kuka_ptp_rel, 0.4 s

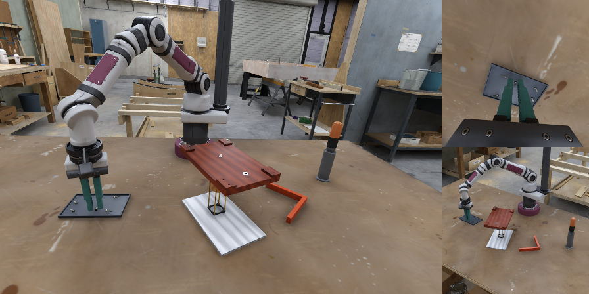R joints 33 55 78 -21 59 120, 391 -268 29, -8 -2 -100, 25 -97 0, 10. Camera 910 -54 407, -91 16 -38, 15 99 7

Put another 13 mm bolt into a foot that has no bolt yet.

PTP_REL {A1 0.14, A2 0.61, A3 -0.16, A4 0.15, A5 -0.51, A6 0.55}
